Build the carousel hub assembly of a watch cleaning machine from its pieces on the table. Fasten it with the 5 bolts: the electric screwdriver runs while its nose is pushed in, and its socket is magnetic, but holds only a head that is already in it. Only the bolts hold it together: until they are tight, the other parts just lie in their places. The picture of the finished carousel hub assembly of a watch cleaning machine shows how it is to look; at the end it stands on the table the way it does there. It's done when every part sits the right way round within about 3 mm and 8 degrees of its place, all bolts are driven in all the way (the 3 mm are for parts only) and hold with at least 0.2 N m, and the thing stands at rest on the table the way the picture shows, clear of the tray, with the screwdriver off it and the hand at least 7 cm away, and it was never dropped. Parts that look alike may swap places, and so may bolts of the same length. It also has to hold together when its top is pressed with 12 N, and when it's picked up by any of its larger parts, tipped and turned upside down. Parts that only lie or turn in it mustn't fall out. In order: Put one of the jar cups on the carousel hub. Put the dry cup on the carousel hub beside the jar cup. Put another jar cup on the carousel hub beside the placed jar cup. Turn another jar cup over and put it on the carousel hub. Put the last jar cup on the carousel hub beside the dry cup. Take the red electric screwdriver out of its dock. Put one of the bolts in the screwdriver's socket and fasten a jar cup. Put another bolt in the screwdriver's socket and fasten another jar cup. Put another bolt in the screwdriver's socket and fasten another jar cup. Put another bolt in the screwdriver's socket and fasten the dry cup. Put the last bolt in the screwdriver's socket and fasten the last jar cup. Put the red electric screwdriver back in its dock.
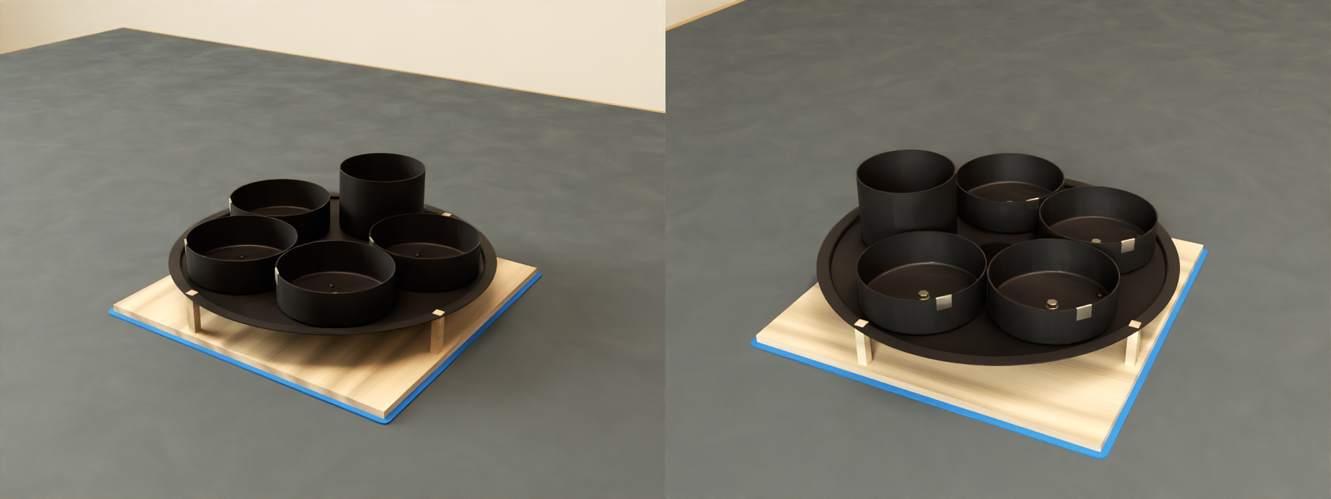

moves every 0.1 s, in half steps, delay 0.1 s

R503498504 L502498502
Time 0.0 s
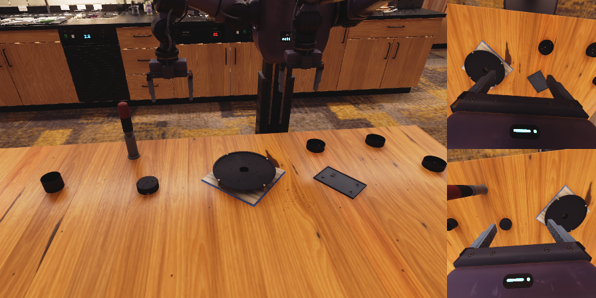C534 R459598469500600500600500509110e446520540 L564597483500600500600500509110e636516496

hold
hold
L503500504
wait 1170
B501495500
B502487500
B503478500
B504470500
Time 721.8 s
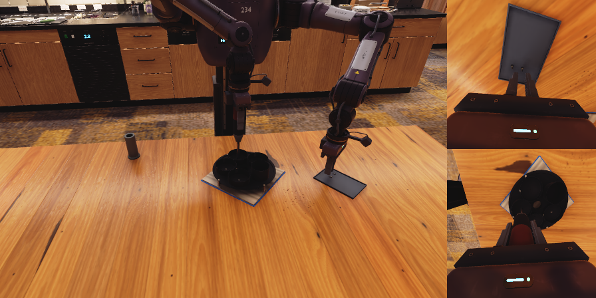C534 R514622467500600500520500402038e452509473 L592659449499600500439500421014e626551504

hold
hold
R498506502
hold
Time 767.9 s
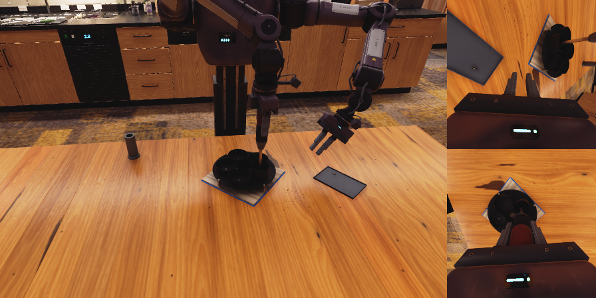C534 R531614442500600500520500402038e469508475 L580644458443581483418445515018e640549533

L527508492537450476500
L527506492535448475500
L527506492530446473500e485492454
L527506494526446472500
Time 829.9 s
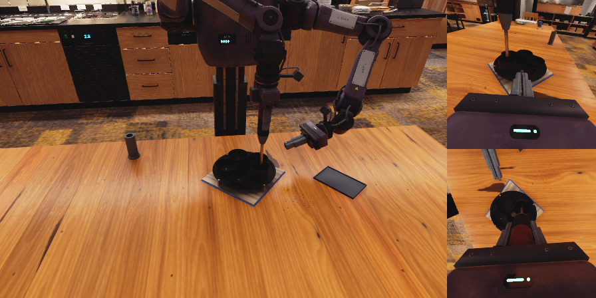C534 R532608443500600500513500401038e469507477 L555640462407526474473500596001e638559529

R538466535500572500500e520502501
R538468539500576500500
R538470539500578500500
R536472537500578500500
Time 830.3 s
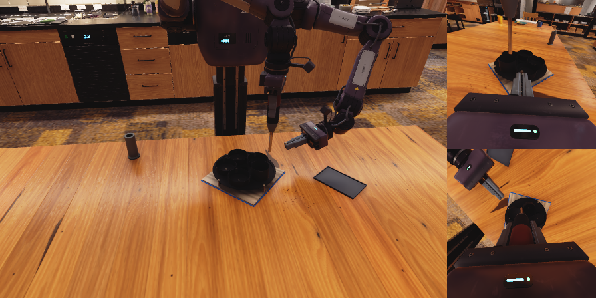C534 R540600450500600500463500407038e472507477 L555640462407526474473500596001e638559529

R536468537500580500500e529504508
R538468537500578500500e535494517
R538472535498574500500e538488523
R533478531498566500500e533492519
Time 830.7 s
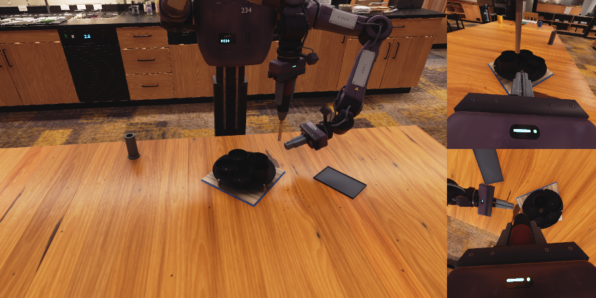C534 R549594457500600500417500445038e478507478 L555640462407526474473500596001e638559529

R522492523500548498500
R508510513500526498500
R499514506500510500500
R497506505
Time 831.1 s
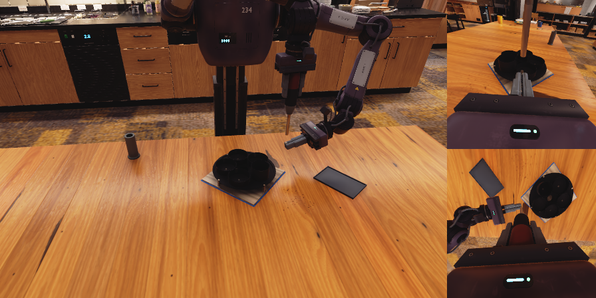C534 R555594462500600500402500479038e482508480 L555640462407526474473500596001e638559529

hold
hold
hold
hold
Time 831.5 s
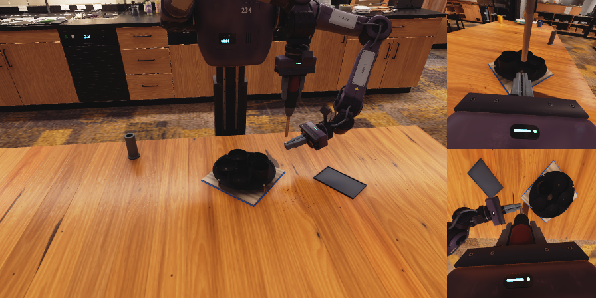C534 R554595463500600500402500480038e482508480 L555640462407526474473500596001e638559529

hold
hold
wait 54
R498500502
R498508500
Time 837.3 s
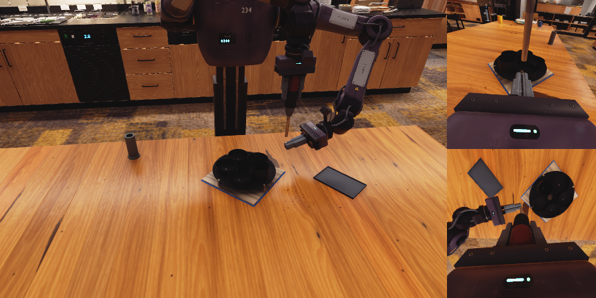C534 R554595462500600500402500480038e482508480 L555640462407526474473500596001e638559529

R498516500
R498522502
R498520502
R498512502
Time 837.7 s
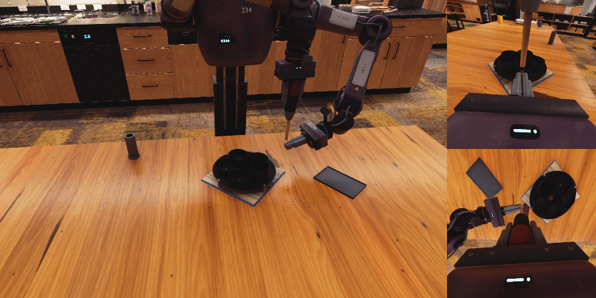C534 R555599462500600500402500480038e483510479 L555640462407526474473500596001e638559529

R499504504
R497500505500496500500
R497498505500484500500
R496498503500468500500
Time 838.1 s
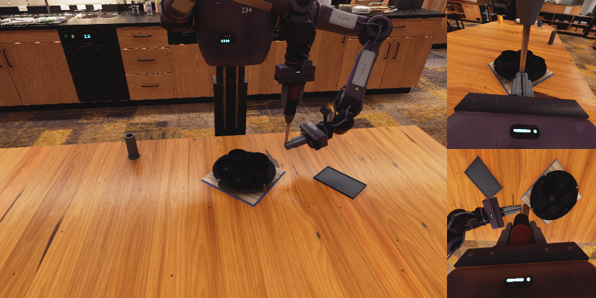C534 R555601462500600500402500478038e483512478 L555640462407527474473500596001e638559529

R496498503500450500500e508484513
R496498503500436500500
R498498502500432500500
R498498502500432500500
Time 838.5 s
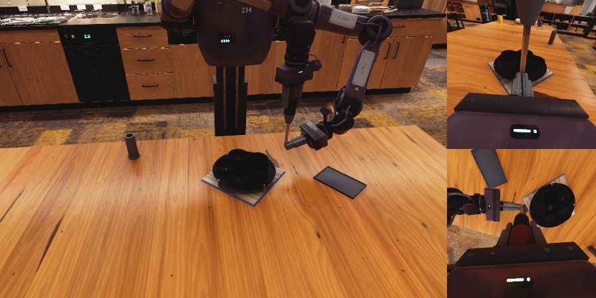C534 R555601462500600500416500445038e484508480 L555641462407526474473500596001e638559529

R498496502500432498500 L498498502
R496496503500432498500
R496494503500432500500e507492509
R498494502500432500500
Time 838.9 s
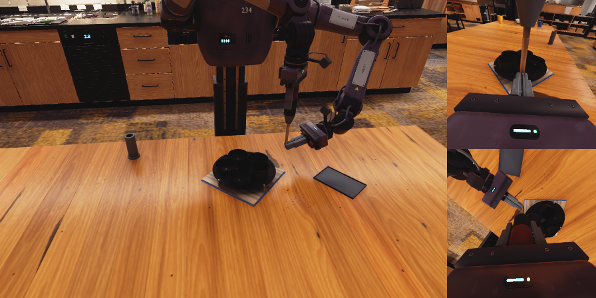C534 R555602462500600500455500411038e484505483 L555640462407526474473500596001e638559529

R498496502500432500500e504502501
R496496503500436498500
R496496503500450500500
R496496503500468500500e506506499
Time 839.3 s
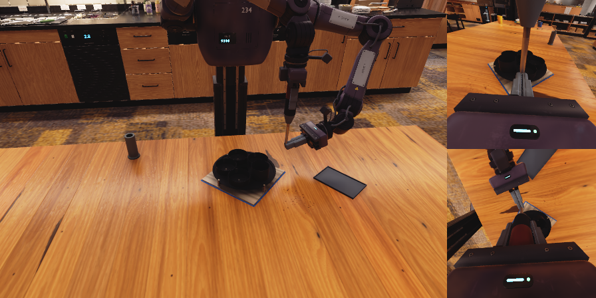C534 R555602462500600500505500400038e485504484 L555640462407526474473500596001e638559529

R498496502500484500500
R498496502
hold
hold
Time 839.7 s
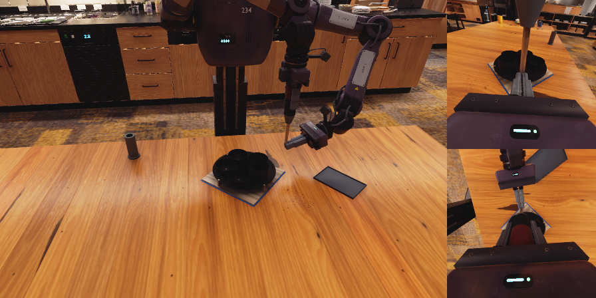C534 R555601462500600500521500402038e485504484 L555640462407526474473500596001e638559529

hold
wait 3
R496496503
hold
hold
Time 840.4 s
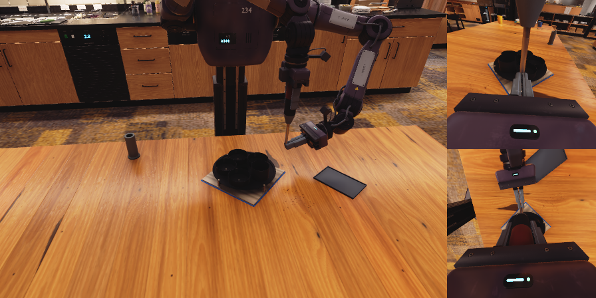C534 R555601462500600500521500402038e485504484 L555640462407526474473500596001e638559529

hold
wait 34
L498500502500500500514
hold
L498498500
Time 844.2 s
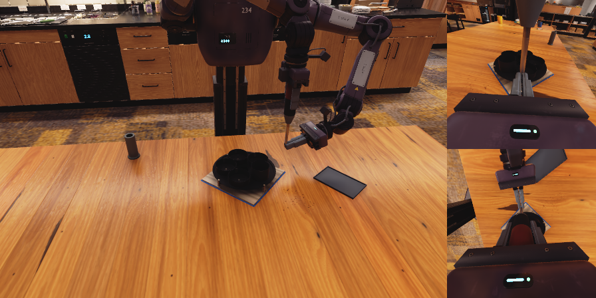C534 R555602462500600500521500402038e485504484 L555640462407526474473500596001e638559529

hold
hold
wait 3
R496494503 L503498504
R488492502 L515494506500500498500
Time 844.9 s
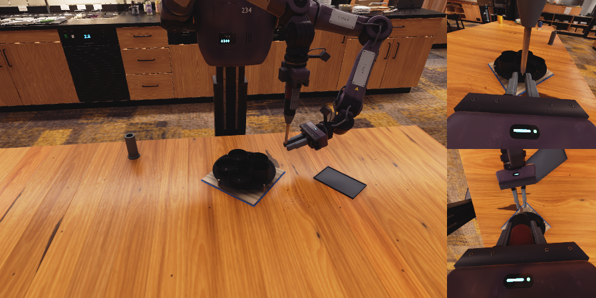C534 R555601462500600500521500402038e485504484 L555640462407526474473500596015e638559528

R474490502 L534488509501500494500
R447498500 L556480510504500485500
R421508498 L574474507506500473500
R408514494 L571472501510500462500
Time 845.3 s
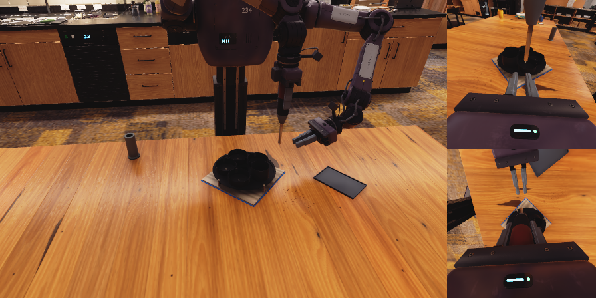C534 R547602462500600500521500402038e479502482 L565638463410534474473500596015e640555534

R416520494 L562474497513500453500
R443530499 L562474495515500451500
R470538501 L566472494515500449500
R488544502 L568472496515502449500
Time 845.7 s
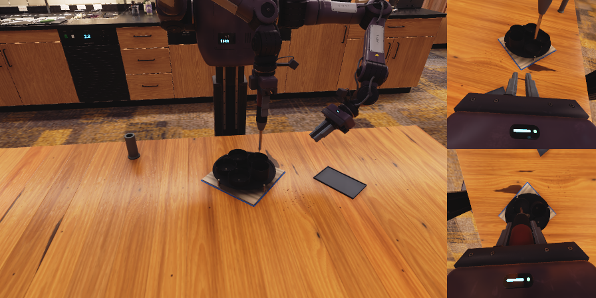C534 R531608461501600500521500402038e466502478 L579632462427565478472500596015e642548544

R496544503 L566472498515502449500
R498528502 L564472496515500449500
R498512502 L562470497515500449500
L564468496515502449500
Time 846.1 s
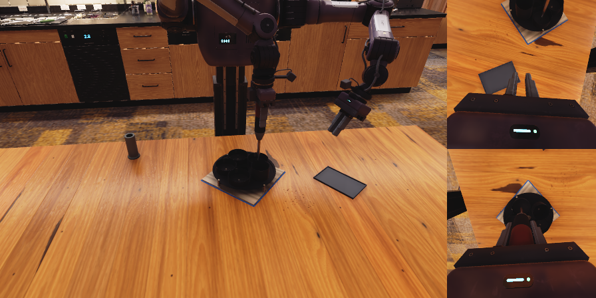C534 R531616460500600500520500402038e467507476 L595626462456589487472500596015e642545542

L566468494515502449500
R498496502 L564468494513500453500e487468443
L556472498510500460500
L534482499508500472500e488474463
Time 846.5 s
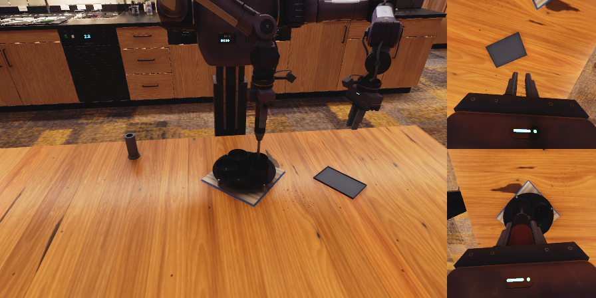C534 R531617461500600500521500402038e467507475 L609620460489599497473500596015e640540532

L516490502504500483500
L506492501501500492500
hold
hold
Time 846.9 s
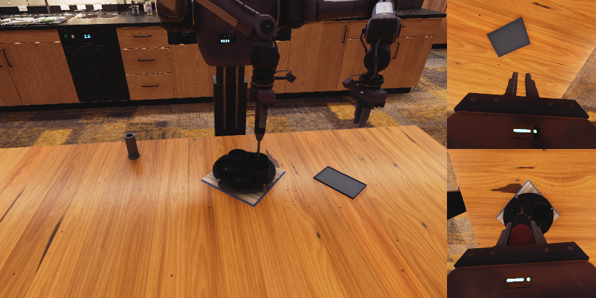C534 R531617461500600500520500402038e467507475 L613618460500600499473500596015e639536528

hold
hold
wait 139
R498500502
R498506502
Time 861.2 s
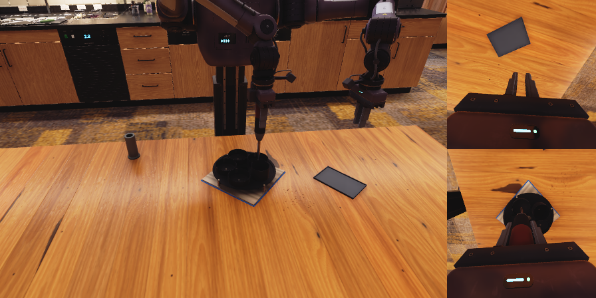C534 R531617461500600500521500402038e467507475 L613618460500600500473500596015e638536528

R498508502
R498504502
R496502503
R497502505
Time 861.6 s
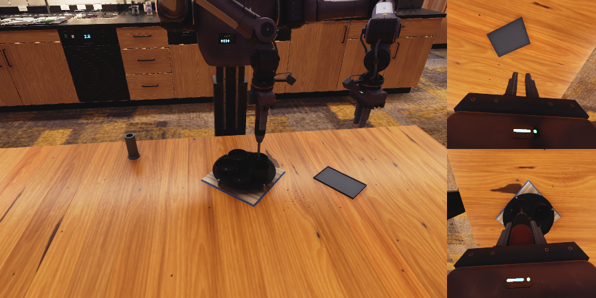C534 R531619461500600500521500402038e468509475 L613618460500600500473500596015e638536528

R497504505
R496504503
hold
hold
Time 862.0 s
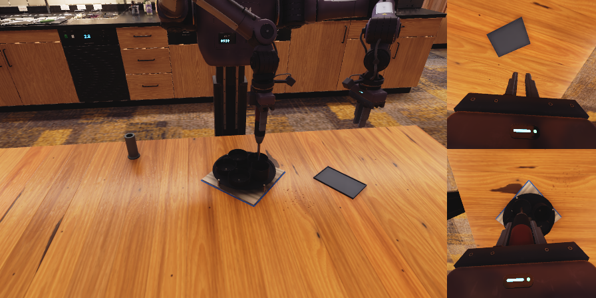C534 R531620461500600500521500402038e468509474 L613618460500600499473500596015e638536528

hold
R496502503
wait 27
R498500502
R498498502
hold
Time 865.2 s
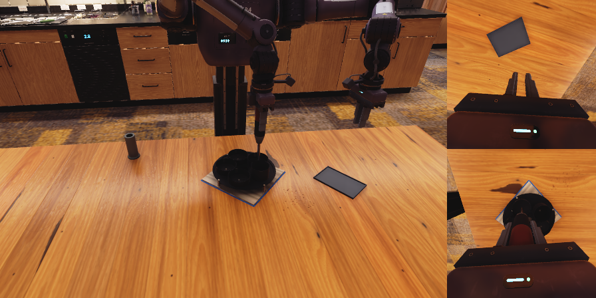C534 R531620461500600500520500402038e468509474 L613618460500600499473500596015e638536528

R496498501
hold
R494498501
R496498501
